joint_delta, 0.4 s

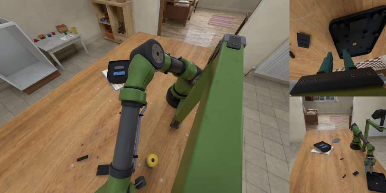R joints -56 53 49 80 -78 54 40, 66 596 79, 13 42 -90, -94 34 2, 33. Camera 16 436 537, 29 -51 -81, -87 -49 0

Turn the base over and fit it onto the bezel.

R499519501503461480508500
